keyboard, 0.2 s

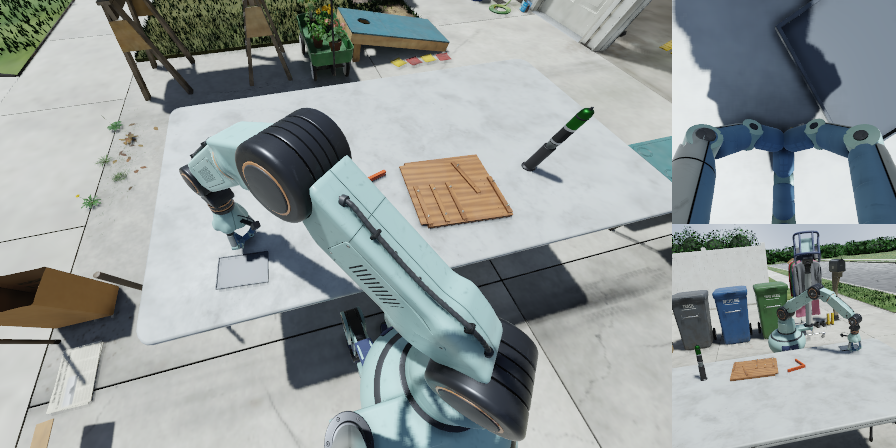R -288 638 280, 2 98 -21, -80 -11 -59, 0, tips 0 -8 133, 7 4 133, -8 4 132. Base. Head -14 62. Camera 650, 0 88 47, 100 0 0

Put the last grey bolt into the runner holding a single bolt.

> d2 r2 s7 i11 j1
